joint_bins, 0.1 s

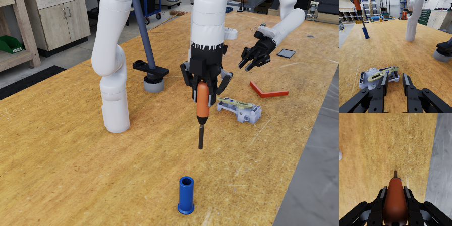R joints 13 16 32 89 -9 77 -69, 467 -412 308, 0 0 -100, 100 0 0, 35. L joints -28 49 -32 108 -38 62 139, 395 126 168, -32 -83 -46, -93 36 0, 31. Camera 752 -1003 692, -46 69 -56, 84 55 -1

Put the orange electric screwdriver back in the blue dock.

118 133 130 121 125 131 139 74 128 128 128 128 128 128 128 91
